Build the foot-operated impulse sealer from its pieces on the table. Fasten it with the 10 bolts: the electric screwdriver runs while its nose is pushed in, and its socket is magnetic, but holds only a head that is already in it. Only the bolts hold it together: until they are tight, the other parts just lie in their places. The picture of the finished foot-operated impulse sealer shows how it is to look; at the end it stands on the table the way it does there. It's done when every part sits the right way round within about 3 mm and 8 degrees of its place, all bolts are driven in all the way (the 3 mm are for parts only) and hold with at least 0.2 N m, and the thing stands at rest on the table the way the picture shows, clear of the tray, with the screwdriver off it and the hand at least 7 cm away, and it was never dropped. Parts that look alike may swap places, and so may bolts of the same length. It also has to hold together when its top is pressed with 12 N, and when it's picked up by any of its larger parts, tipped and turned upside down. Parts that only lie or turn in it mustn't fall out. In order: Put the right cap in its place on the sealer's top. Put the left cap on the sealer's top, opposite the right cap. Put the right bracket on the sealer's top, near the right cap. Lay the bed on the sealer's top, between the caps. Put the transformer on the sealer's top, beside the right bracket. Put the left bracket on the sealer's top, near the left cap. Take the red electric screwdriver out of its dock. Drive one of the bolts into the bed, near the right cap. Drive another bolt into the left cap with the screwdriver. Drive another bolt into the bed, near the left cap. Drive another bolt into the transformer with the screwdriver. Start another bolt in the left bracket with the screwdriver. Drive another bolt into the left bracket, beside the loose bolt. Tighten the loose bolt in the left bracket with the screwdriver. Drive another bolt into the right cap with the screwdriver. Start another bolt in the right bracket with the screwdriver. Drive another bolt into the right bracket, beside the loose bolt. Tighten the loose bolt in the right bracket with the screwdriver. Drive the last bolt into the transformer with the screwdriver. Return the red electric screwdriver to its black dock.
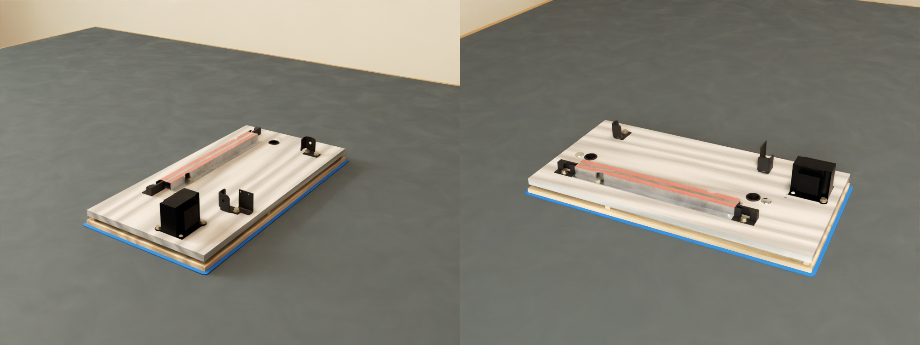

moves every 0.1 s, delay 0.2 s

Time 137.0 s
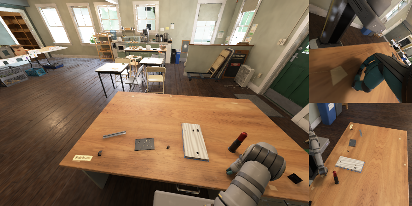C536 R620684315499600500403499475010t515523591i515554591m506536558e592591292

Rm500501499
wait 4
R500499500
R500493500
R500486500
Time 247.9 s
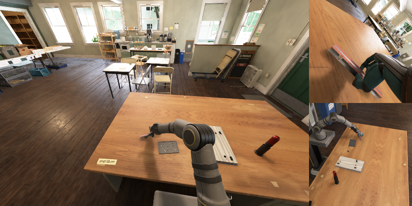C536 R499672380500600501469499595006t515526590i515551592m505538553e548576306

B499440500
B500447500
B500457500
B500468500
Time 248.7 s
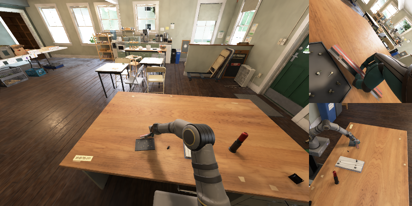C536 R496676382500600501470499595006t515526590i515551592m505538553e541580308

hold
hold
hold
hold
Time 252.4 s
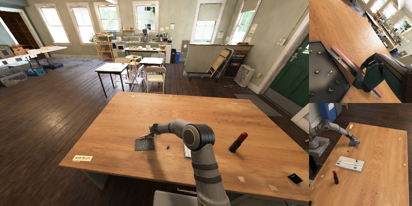C536 R496676382500600501472499596006t515526590i515550592m505538553e541579307

R541487493500525500500
R551485491500531500500
R558485490500535500500
R561486489500537500500
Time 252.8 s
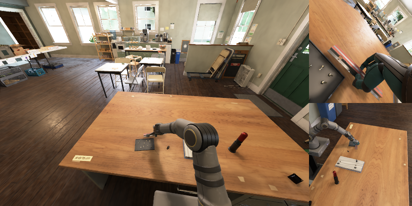C536 R507672380500600501493499600006t515526590i515550592m505538553e541574303

R562488489500538500500
R562489490500539499500
R563490490500539499500
R563491490500539499500
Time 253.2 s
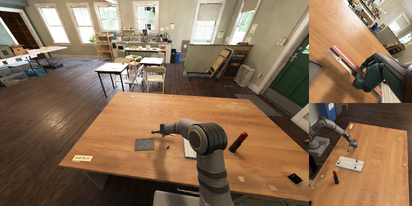C536 R525669377500600501531499595006t515526590i515550592m505538553e542569298

R563492489500538500500
R563494490500538500500
R563495490500538500500
R562497490500538499500
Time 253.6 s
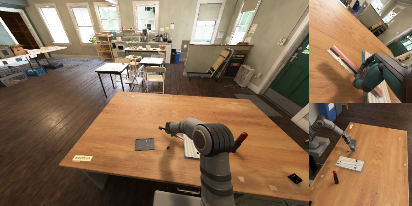C536 R543666374501600501565498576006t515526590i515550592m505538553e545567296

R563499490500539499500
R563500490500539499500
R563503489500539500500
R562507488500538500500
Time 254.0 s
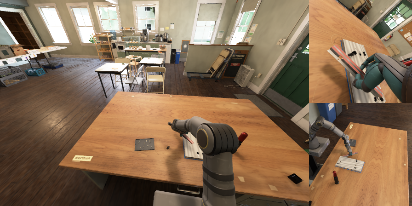C536 R562666372502600501590498544006t515526590i515550592m505538553e548568298

R557510489500535500500
R552513490500531500500
R543515492500526500500
R535516494500521500500
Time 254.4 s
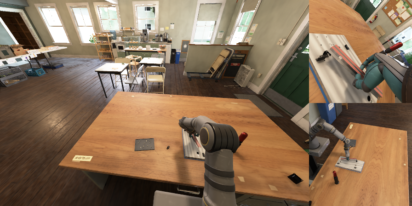C536 R579668368502600500600498508006t515526590i515550592m505538553e553573302

R525515495500515499500
R516514497500510499500
R508512498
R504509499
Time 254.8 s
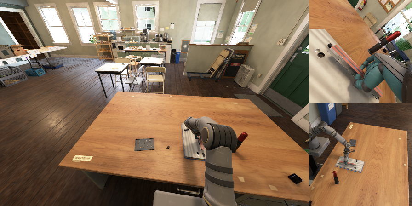C536 R588673367502600500599498489006t515526590i515550592m505538553e556578305

R502506500
hold
hold
hold
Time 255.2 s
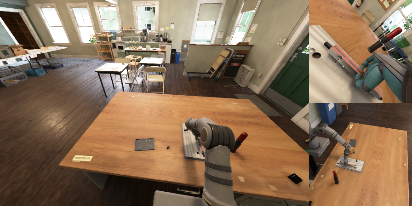C536 R589675366502600500599498487006t515526590i515550592m505538553e557579306

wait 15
R501500499501501501500
R501502499
R501503499
R500504500e497502502
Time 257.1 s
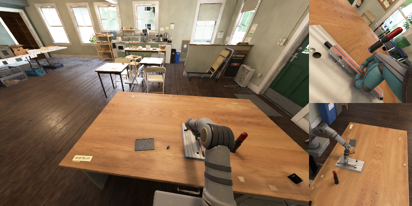C536 R589675366502600501599498487006t515526590i515550592m505538553e557579306

R500505500500501500500
R500505500
R500506500
R501505500
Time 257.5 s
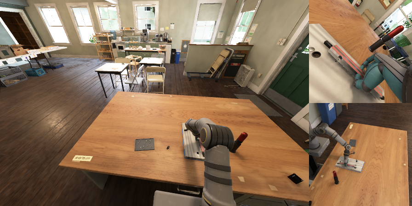C536 R589677366502600501599498486006t515526590i515550592m505538553e556580307

Rt500507497
hold
hold
hold
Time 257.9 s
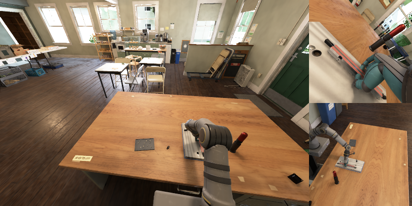C536 R589678366502600501599498486006t514526590i515550592m505538553e556581307

R500500500
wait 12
R500501500
R500502500t501507497
hold
R501502500
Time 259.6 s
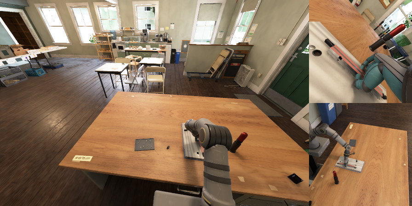C536 R589678366502600501599498486006t514526590i515550592m505538553e556581307

hold
hold
hold
Ri501494497
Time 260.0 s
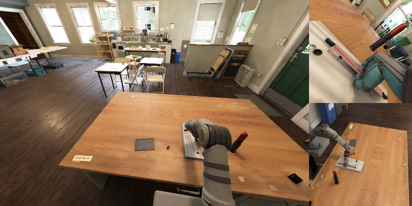C536 R589679366502600501599498486006t515525590i515550591m505538553e556581308

hold
hold
hold
hold
hold
hold
hold
hold
hold
Rt501506497
hold
Rt501507497
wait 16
R500501500
hold
hold
hold
hold
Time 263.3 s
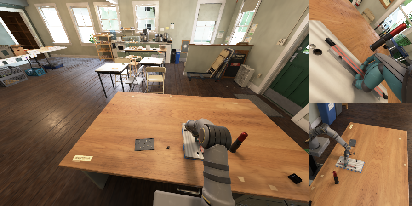C536 R589679366502600501599498486006t515525590i515551591m505538553e556582308

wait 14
Rt500504498i500496498
Rt500501500i500499500
Rt500499500i500501500
Rt500498500i500502500
Rt500497500i500502500
Rt500497501i500503500
Rt499495500i499507500m500499503
Rt499495501i498508500m500499506
Rt499496500i499506500m500499506
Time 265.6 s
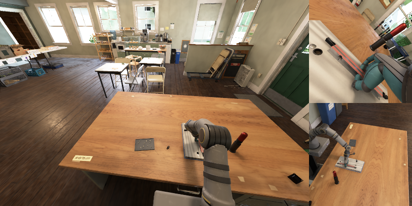C536 R589679366502600501599498486011t515522590i515553591m505538553e556582308

Rt500497500i500502500m500500505
R501499500i500499500m500500504
R501495500
R501490500t500502500
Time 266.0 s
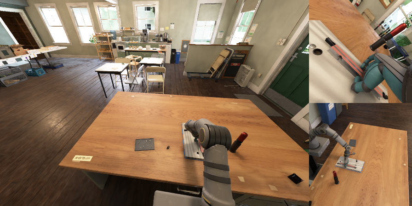C536 R589679366502600501599498486018t514518590i514560591m505536560e556582308

R500483500t500503500
R500476500
R500470500
R500470500
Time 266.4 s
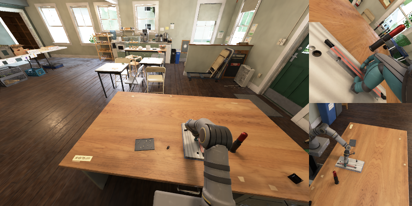C536 R589676366502600501599498486016t514519590i514559591m505536562e556579306

R500478500
hold
hold
hold
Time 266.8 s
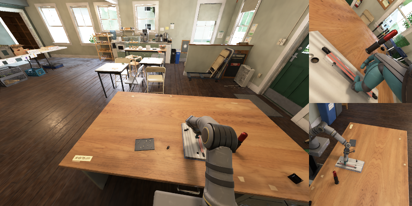C536 R589668366502600501599498486015t514520590i514559591m505536562e556576304

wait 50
Rt500500501i500501502
Rt501496506i499506508
Rt500486513i498517513
Rt499475513i499522511
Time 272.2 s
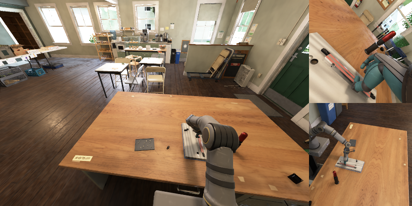C536 R589668366502600501599498486017t514519592i514561595m505536562e556576303

Rt499475507i500522504
hold
Rt499492498
hold
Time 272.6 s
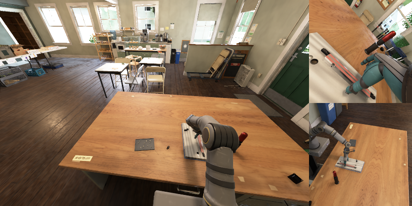C536 R589668366502600501599498486057t514493604i513587604m505536562e556576303

hold
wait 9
R502499498500501500500t500501500i500499500
R506498492501503499500
R511496485503505499500t500503501i500498501
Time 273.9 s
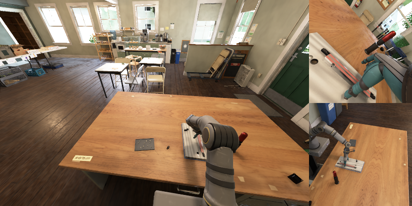C536 R589668366502600501599498486061t512489603i513589604m505536562e556576303

R519494475505508497500
R526492465507511496500t500506501i500495501
R534491455509514495500t500511502i500489502
R541491447510517494500t500519502i500482502m500500498
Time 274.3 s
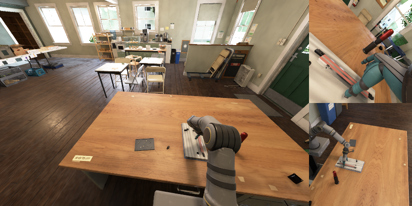C536 R592667362504600504598497481057t513492604i513587605m505536562e556572300

R545491442511519493500t501528500i501473500m500500497
R548492441511519492500t501525499i501476499
R548494441511519492500t502525494i503476494m500500497
R550496443511519492500t501518493i502483493
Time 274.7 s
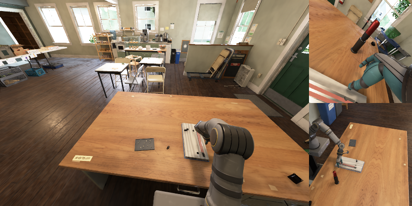C536 R604664347511599513593494464021t513516606i513562607m505536560e557565293

R551497445511519491500t500502498i500499498m500500501
R552497447511519491500t499490502i498511503m500500504
R553498449511519490500t499479504i498521504m500500502
R554498451511519490500t499478503i498521503m500500502e509503500
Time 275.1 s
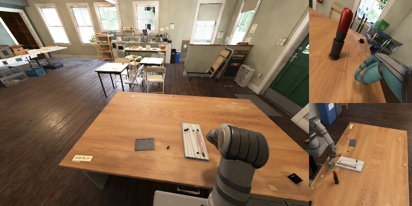C536 R620663331523595521584492446000t514532601i515547602m505536559e559562288

R557499453511519490500i499515501m500500502
R559500456511519490500
R562502459510518489500
R565503463510518489500
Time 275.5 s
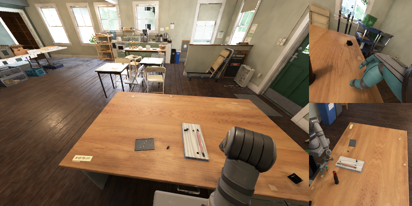C536 R639662315538589527569492428032t513509605i513570606m505536562e562564288

R567505469510517489500
R569505476510517489500
R571506483509516489500
R573507490509515489500
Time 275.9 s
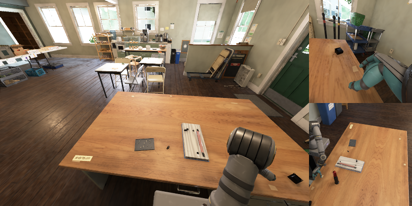C536 R656663306550582527556493417034t513508605i513571606m505536562e571570292

R574508497508514489500
R575510502508514489500
R575511506507513489500
R569515508507512490500
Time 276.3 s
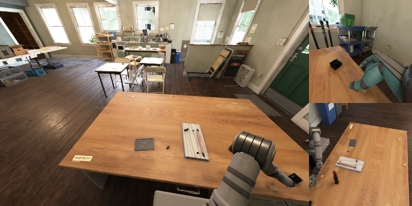C536 R678665303563573525541495409034t513507605i513571606m505536562e583582295

R556521507506509492500
R540526506504506495500
R525527505
R515523504
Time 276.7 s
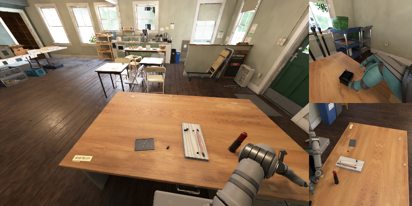C536 R698669304573565521530498405034t513507605i513571606m505536562e595601293

R509517503
R505510502
R503505501
hold
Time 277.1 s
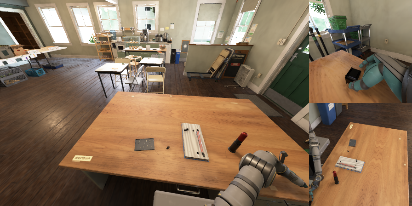C536 R703676305574564521528499404034t513507605i513571606m505536562e598610291

hold
hold
hold
hold
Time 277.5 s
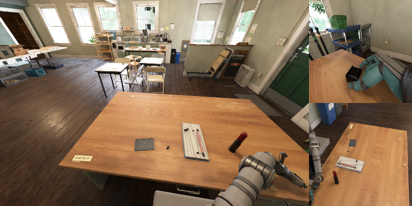C536 R704677305574564521528499404034t513507605i513571606m505536562e598611291

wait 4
R500501501
R502503501501500500500
R504505502
R505506502
R505505501
hold
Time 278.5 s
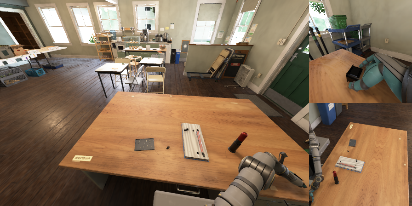C536 R704678306574564521528500404034t513507605i513571606m505536562e599613291

hold
R501500501
hold
hold
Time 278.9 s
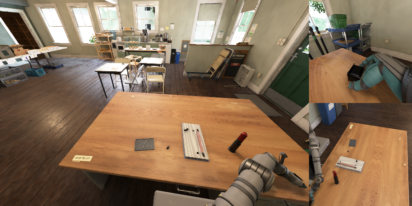C536 R706679306574564521528500404034t513507605i513571606m505536562e599615290

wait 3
Ri500501500
Rt500504500i500496500
hold
hold
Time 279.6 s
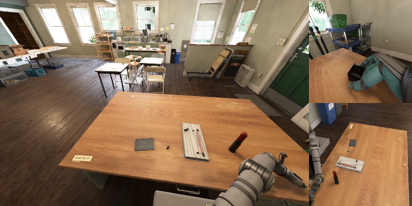C536 R706679306574564522528500404033t513508605i513571606m505536562e599616290

Rt500503500i500495500
Rt500504500i500495500
Ri500495500
Rt500504500i500494500
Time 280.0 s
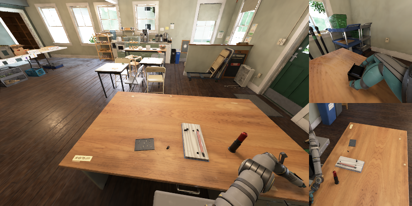C536 R706679306574564522528500404025t513512605i513564606m505536562e599616290

Rt500505500i500499500
Rt500505499i501494499
Rt501512498i502487497m500500498
Rt501518496i502480495m500500497
Rt501519495i502480494
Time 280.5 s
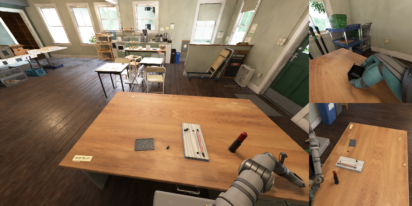C536 R706679306574564522528500404022t513515605i513563606m505536562e599616290

Rt501520495i502479494m500500497
Rm500500497
hold
Rm500500497
hold
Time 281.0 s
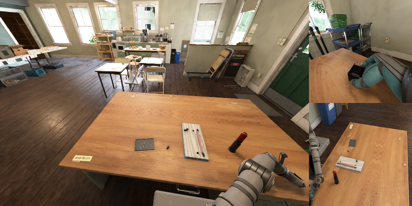C536 R706679306574564522528500404021t513516605i512561605m506536557e599616290

Rm500500497
hold
Rm500501498
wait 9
R499494501
R499487502
R497476506498498500500
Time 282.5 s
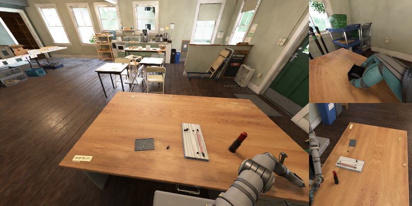C536 R706679306574564522528500404021t513516605i512561605m505537553e599616290

R496465511497496501500
R493454517495493502500
R490444523493492504500
R487437528492490505500
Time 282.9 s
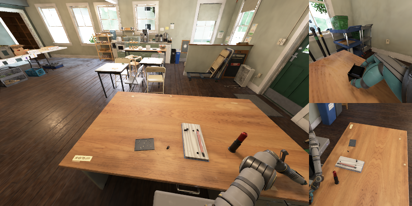C536 R705671309573565522531498405021t512516605i512561605m505537553e598608291

R485433530491489505500e484457503
R483435533489487505500
R481440537488485506500
R476450545485482507500
